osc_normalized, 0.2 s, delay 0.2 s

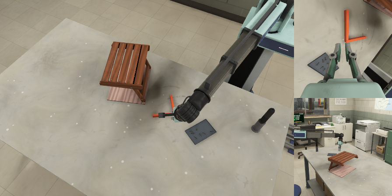R 799 -232 127, -29 -35 -89, -72 -54 44, 12. Base. Camera 1379 -60 1177, -48 -27 -83, -50 87 0

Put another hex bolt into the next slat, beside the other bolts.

[-0.011, 0.222, -0.106, 0.062, -0.172, -0.310, 0.75, 0.000, 0.000, 0.000]
